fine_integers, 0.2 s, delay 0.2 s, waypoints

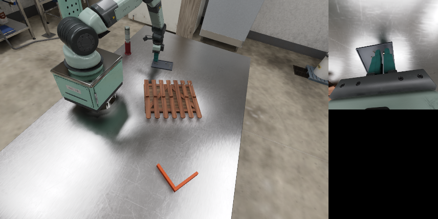R 145 490 28, 0 0 -100, -25 97 0, 10. Camera 527 -560 773, -16 64 -75, 92 37 12
14485,49004,2762,-3967,31133,13,1015

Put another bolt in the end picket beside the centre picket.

14260,48956,2230,-4159,31190,-3,1015
